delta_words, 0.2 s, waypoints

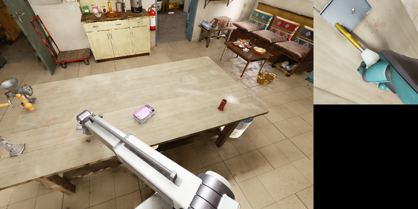R -466 849 577, -37 58 73, 4 79 -61, 0, tips 37 65 102, 19 31 76, 6 29 74, -8 25 72, -21 28 72. Base. Camera 904, 0 73 68, 100 0 0

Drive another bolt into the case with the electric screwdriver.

R left 16 down 4 near 41 tipnear 2 ccw 11 tipleft 2t498509494i499499476m500502489r500502481l502500474 B500501500
